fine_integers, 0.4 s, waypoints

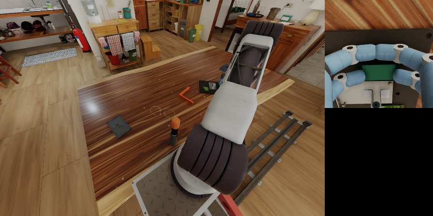R 586 -660 780, 0 0 -100, -71 70 0, 0, tips 18 -8 130, 18 2 129, -18 26 130, -18 -26 130. Base. Head -34 50. Camera 281 147 1363, 53 -36 -77, -56 -83 0
58624,-66009,78032,12182,-28957,34,0,1849,-818,12954,1842,181,12947,-1842,2591,13033,-1842,-2607,12999,0,0,0,-5948,8728

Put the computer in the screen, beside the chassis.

58624,-66009,77832,12185,-28959,34,0,1850,-523,12786,1842,-294,12666,-1842,1903,12796,-1842,-1938,12820,-4,-22,-1,-5833,8728
